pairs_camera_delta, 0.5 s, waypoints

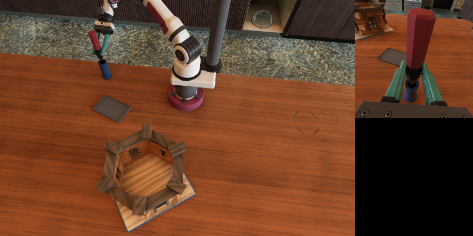R -352 -293 1095, -19 98 -11, -98 -18 11, 30. Camera 936, 0 -53 -85

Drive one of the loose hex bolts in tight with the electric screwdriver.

position x=+4 y=-32 z=-71 rotation rx=-0.4 ry=-0.1 rz=-0.1 grip=-29
